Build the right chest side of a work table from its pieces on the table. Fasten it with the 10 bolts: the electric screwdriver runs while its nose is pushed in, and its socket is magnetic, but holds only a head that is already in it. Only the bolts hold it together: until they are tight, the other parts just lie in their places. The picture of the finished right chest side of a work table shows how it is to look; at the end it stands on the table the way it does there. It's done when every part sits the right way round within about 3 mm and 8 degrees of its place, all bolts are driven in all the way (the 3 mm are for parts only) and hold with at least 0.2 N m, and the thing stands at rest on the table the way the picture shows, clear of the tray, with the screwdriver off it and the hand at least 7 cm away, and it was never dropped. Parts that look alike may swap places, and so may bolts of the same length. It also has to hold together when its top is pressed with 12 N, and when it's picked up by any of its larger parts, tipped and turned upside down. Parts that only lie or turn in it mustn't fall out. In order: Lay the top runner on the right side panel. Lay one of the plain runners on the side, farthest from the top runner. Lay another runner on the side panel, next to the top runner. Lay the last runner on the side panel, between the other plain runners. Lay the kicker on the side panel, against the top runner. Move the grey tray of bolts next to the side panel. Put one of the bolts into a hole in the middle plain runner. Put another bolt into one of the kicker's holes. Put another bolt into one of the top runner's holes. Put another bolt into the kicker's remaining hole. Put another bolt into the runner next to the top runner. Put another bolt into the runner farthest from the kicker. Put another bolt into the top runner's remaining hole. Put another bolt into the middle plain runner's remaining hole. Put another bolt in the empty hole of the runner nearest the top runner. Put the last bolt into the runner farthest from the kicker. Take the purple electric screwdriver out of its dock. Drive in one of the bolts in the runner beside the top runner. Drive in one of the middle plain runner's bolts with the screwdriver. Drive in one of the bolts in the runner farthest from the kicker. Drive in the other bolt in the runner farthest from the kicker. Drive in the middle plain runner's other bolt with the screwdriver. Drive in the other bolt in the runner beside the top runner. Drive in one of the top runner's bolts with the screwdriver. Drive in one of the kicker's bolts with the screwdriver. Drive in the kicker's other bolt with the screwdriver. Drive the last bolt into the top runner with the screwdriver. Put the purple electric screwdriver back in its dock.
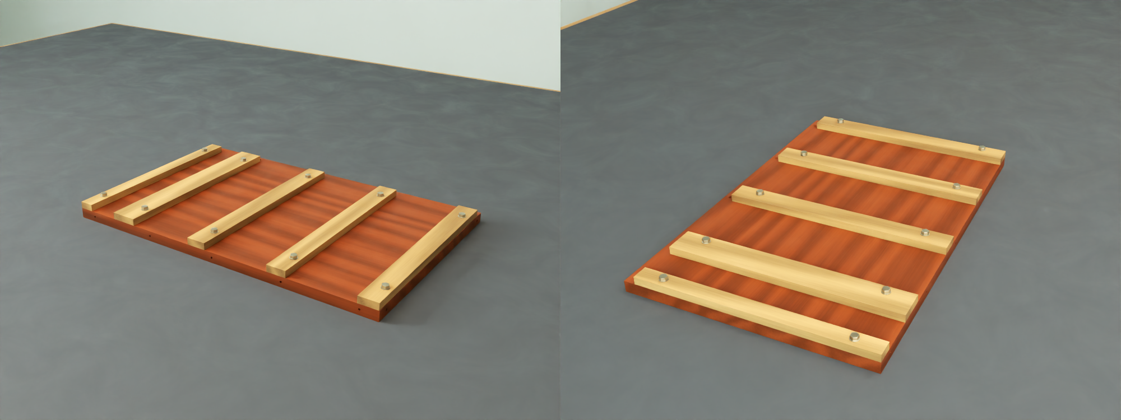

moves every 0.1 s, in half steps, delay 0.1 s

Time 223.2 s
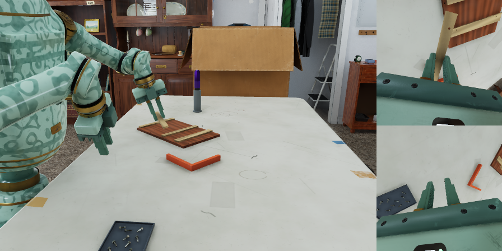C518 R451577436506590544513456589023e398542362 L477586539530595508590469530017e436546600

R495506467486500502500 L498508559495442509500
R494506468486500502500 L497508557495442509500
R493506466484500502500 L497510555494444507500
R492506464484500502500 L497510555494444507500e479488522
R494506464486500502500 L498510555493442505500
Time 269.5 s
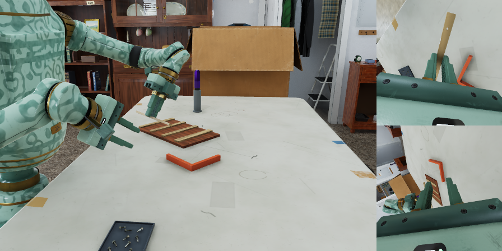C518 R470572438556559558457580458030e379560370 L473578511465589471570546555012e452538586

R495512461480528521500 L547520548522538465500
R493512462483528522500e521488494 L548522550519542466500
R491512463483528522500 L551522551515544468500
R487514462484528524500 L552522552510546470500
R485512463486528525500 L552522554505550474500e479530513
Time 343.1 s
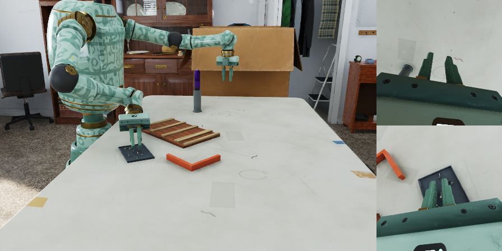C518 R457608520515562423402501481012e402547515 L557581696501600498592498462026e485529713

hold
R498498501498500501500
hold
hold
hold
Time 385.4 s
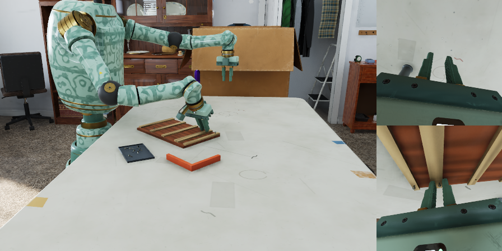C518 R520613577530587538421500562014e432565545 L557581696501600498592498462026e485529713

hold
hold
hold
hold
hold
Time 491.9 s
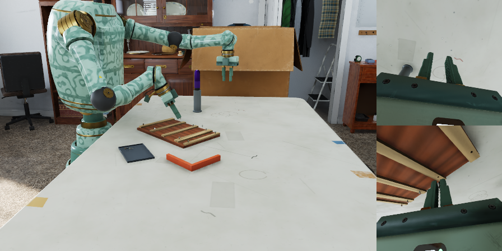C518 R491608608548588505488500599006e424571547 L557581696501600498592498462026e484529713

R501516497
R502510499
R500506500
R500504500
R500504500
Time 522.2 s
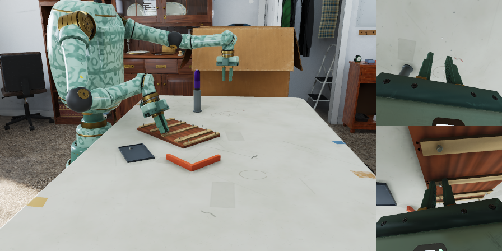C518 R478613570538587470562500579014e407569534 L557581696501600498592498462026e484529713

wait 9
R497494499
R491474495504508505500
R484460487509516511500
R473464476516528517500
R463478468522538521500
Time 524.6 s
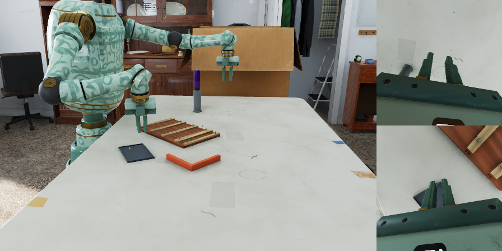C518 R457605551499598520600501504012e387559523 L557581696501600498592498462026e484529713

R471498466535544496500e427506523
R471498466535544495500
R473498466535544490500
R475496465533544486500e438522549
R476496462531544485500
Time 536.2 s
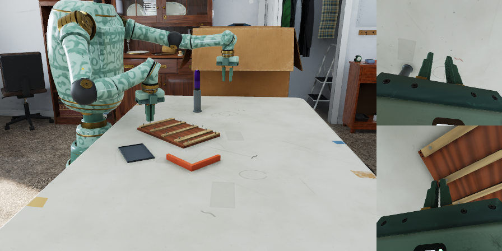C518 R462603586495600507587501548006e414561528 L557581696501600498592498462026e484529713

R525494567476452479500
R528494569478450477500e566506557
R530494570479450476500
R529492570483452474500
R527492571487452473500
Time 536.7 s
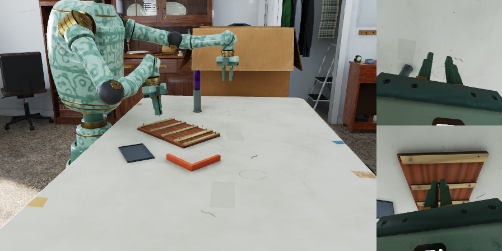C518 R470602604517598487556501583006e432564544 L557581696501600498592498462026e485529713

R529492570488452470500
R528500569491454471500
R524510564494458474500
R517522547498470479500
R510534524500484489500
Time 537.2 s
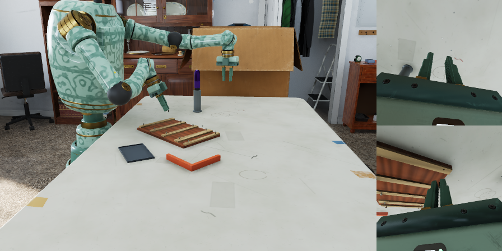C518 R477603622545589490518501598006e437568557 L557581696501600498592498462026e485529713

R503532507501494497500
R500516500502498499500
hold
hold
hold
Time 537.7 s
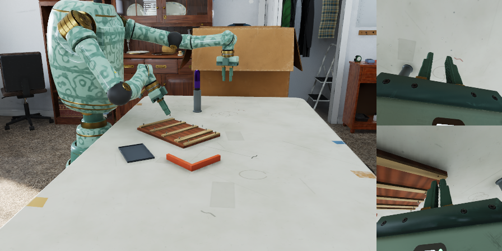C518 R478608624548587493514500599006e437568557 L557581696501600498592498462026e485529713

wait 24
R498502501
R497510499
R497516499
R497514499
R498510501
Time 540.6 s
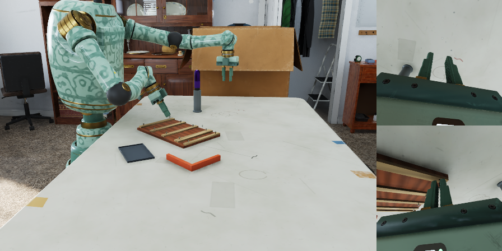C518 R478611623548587493514501599006e436569557 L557581696501600498592498462026e485529713

R500506500
R500504500
hold
R500504500
hold
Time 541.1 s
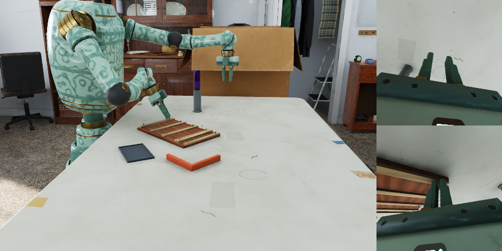C518 R478613623548587493514500599006e436569557 L557581696501600498592498462026e485529713

hold
hold
hold
hold
R499500498500500500514
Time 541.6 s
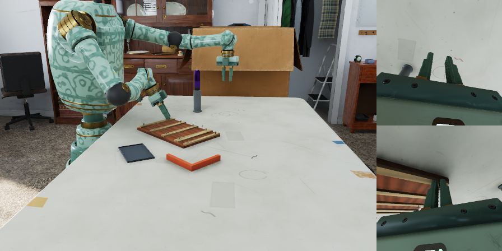C518 R478613624548587493514500599006e436569557 L557581696501600498592498462026e485529713

R499500498500500500508
hold
hold
hold
hold
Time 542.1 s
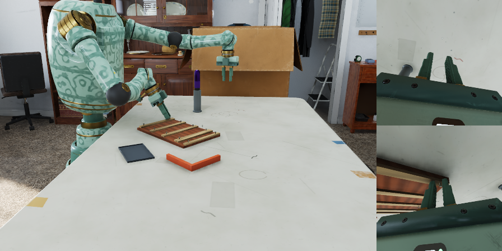C518 R478613623548587493514500599014e436569556 L557581696501600498592498462026e485529713

hold
hold
hold
Re468526511
hold
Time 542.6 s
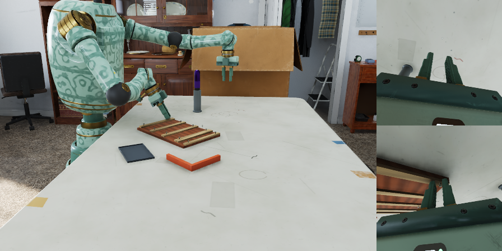C518 R478613623548587493514500599014e436569557 L557581696501600498592498462026e485529713

hold
hold
hold
hold
hold
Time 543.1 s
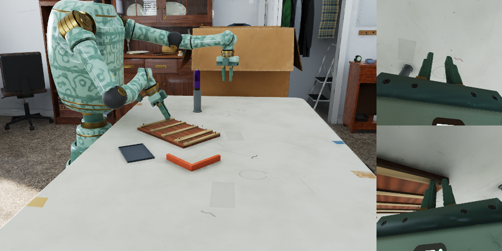C518 R478613623548587493514500599014e432572558 L557581696501600498592498462026e485529713

hold
hold
hold
hold
hold
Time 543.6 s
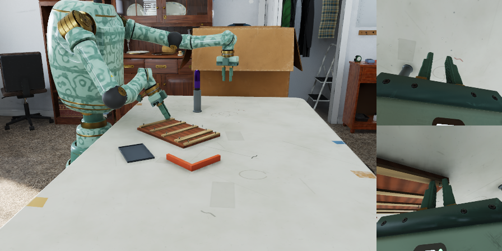C518 R478613623548587493514500599014e432572558 L557581696501600498592498462026e485529713

hold
hold
hold
hold
hold
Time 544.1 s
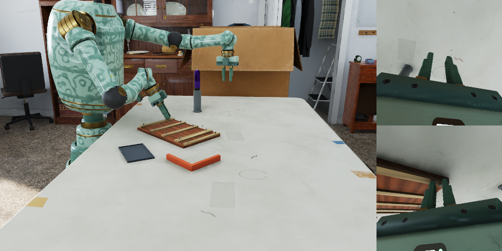C518 R478613623548587493514500599014e432572558 L557581696501600498592498462026e485529713

hold
hold
hold
hold
hold
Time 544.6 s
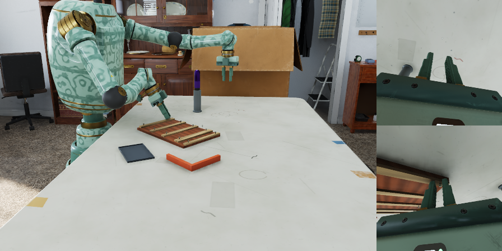C518 R478613623548587493514500599014e432572558 L557581696501600498592498462026e485529713

hold
hold
hold
hold
hold
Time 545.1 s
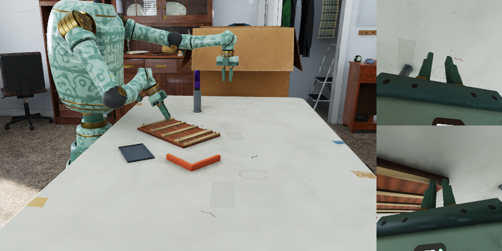C518 R478613623548587493514500599014e432572558 L557581696501600498592498462026e485529713

hold
hold
hold
hold
hold
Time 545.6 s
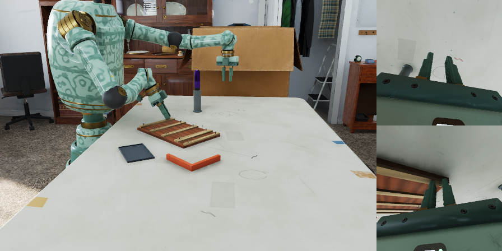C518 R478613623548587493514500599014e432572558 L557581696501600498592498462026e485529713

hold
hold
hold
hold
hold
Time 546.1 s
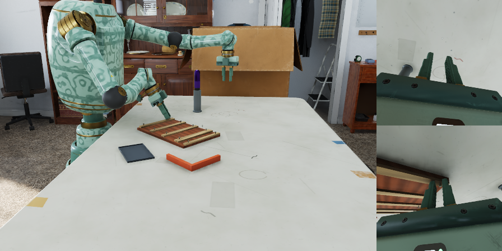C518 R478613623548587493514500599014e432572558 L557581696501600498592498462026e485529713

hold
hold
hold
hold
hold
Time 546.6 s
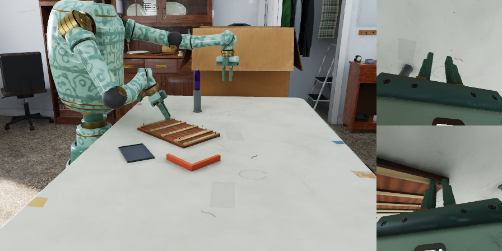C518 R478613623548587493514500599014e432572558 L557581696501600498592498462026e485529713

hold
hold
hold
hold
hold
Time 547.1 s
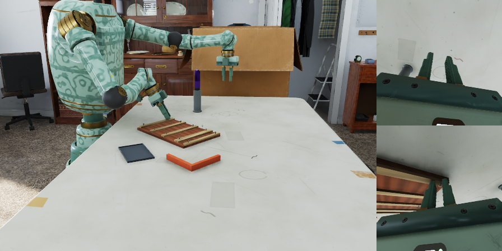C518 R478613623548587493514500599014e432572558 L557581696501600498592498462026e485529713

hold
hold
hold
hold
hold
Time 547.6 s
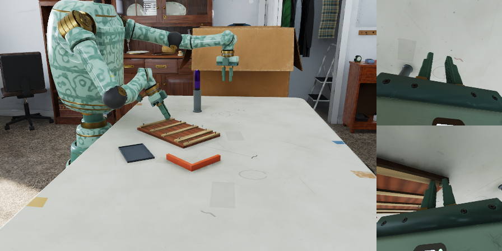C518 R478613623548587493514500599014e432572558 L557581696501600498592498462026e485529713

hold
hold
hold
hold
hold
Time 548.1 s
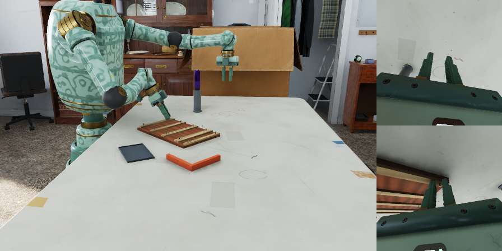C518 R478613623548587493514500599014e432572558 L557581696501600498592498462026e485529713

hold
hold
hold
hold
hold
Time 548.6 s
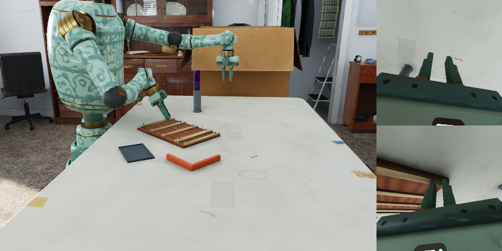C518 R478613623548587493514500599014e432572558 L557581696501600498592498462026e485529713

hold
hold
hold
hold
hold
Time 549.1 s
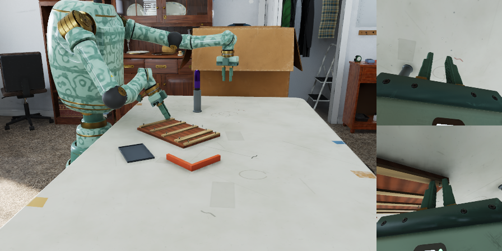C518 R478613623548587493514500599014e432572558 L557581696501600498592498462026e485529713

hold
hold
hold
hold
hold
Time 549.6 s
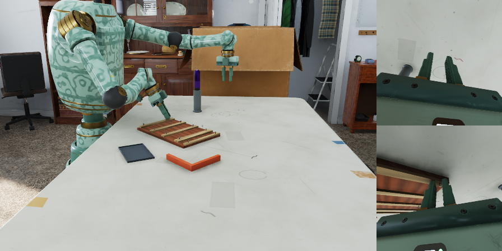C518 R478613623548587493514500599014e432572558 L557581696501600498592498462026e485529713

hold
hold
hold
hold
hold
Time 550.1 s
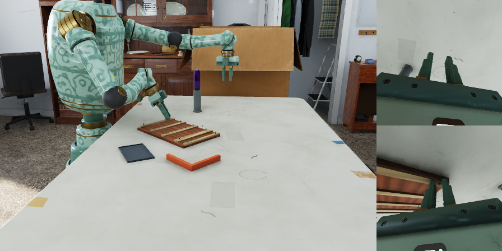C518 R478613623548587493514500599014e432572558 L557581696501600498592498462026e485529713

hold
hold
hold
hold
hold
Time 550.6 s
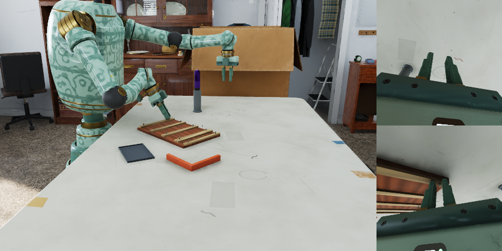C518 R478613623548587493514500599014e432572558 L557581696501600498592498462026e485529713

hold
hold
hold
hold
hold
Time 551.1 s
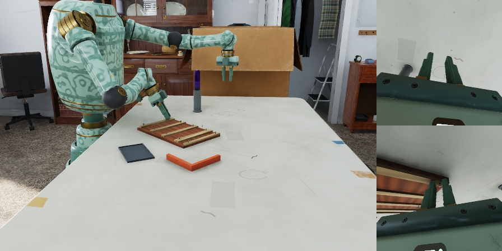C518 R478613623548587493514500599014e432572558 L557581696501600498592498462026e485529713

hold
hold
hold
hold
hold
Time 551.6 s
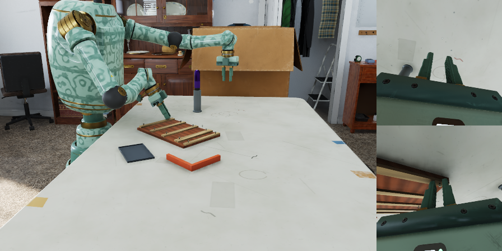C518 R478613623548587493514500599014e432572558 L557581696501600498592498462026e485529713

hold
hold
hold
hold
hold
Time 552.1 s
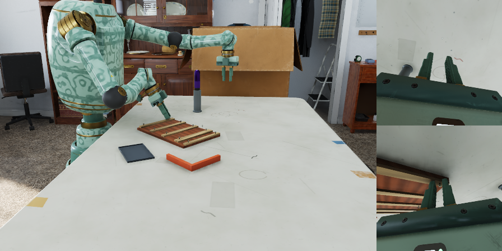C518 R478613623548587493514500599014e432572558 L557581696501600498592498462026e485529713

hold
hold
hold
hold
hold
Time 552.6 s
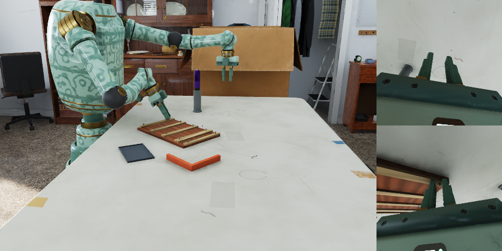C518 R478613623548587493514500599014e432572558 L557581696501600498592498462026e485529713

hold
hold
hold
hold
hold
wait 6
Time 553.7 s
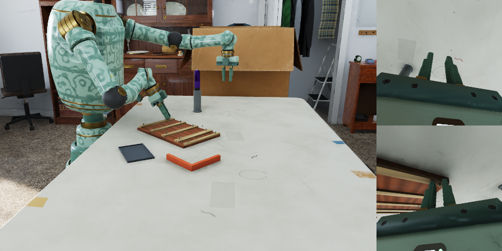C518 R478613623548587493514500599014e432572558 L557581696501600498592498462026e485529713

hold
hold
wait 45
R500488500
R498460501
R498434501
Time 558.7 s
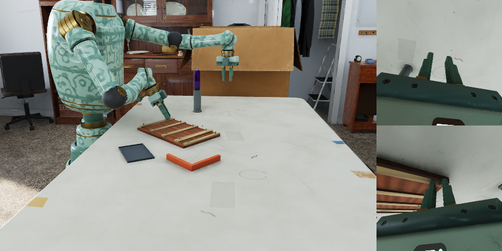C518 R478612623548587493514500599014e432572558 L557581696501600498592498462026e485529713

R498426501e506502519
R500436500
R500464500
R500490500
hold
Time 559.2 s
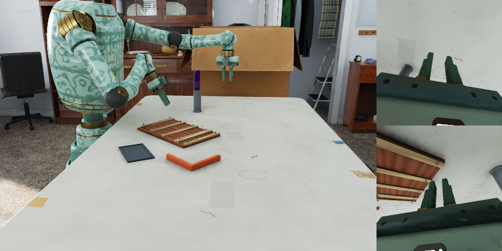C518 R478597623548587493514500599014e433573562 L557581696501600498592498462026e485529713

hold
hold
B500496500
B500487500
B500475500
B500465500
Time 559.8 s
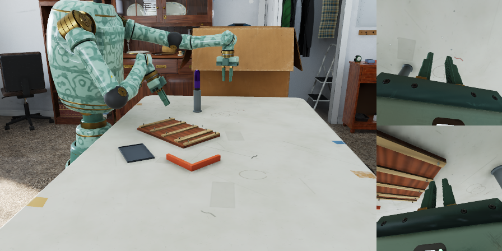C518 R478597622548587493514501599014e432573560 L557581695501600498592498462026e484529710

B500456500
B500449500
B500444500
B500440500
B500439500
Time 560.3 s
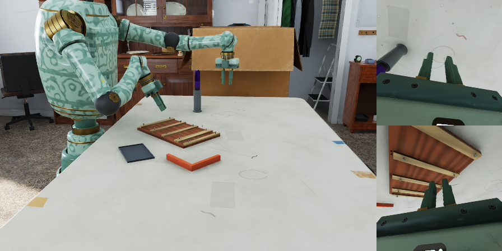C518 R474597597548587493514501599014e429573535 L553581670501600498592498462026e481529686

B500441500
B500444500
B500450500
B500458499
B500467499
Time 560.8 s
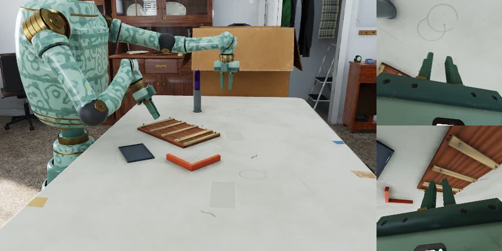C518 R470597566548587493514500599014e425573505 L549581639501600498592498462026e477529655

B500477500
B500489500
hold
hold
hold
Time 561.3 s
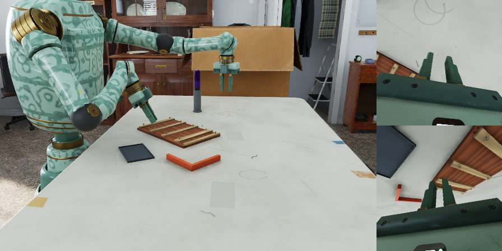C518 R469597556548587493514500599014e423573494 L548581628501600498592498462026e475529645

hold
hold
hold
hold
hold
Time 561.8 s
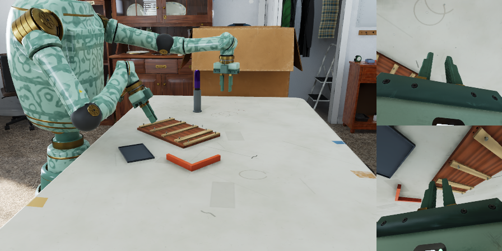C518 R469597556548587493514500599014e423573495 L548581629501600498592498462026e475529645

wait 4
L496494502500500500534
L488474513500494500500
L478450526500488500500
L469430536500484500500
L465420540500482500500
